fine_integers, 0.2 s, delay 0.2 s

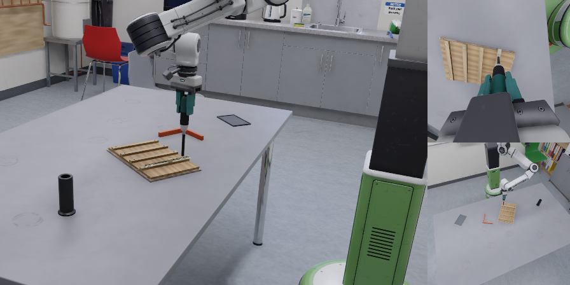R 604 -89 204, 0 0 -100, -98 20 0, 30. Base. Camera -21 1425 682, 30 -89 -34, -94 -34 7
60377,-8873,20390,-19829,24311,43,3036,0,0,0

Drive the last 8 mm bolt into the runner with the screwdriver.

60470,-8417,20354,-19827,24313,42,0,2,-3,0
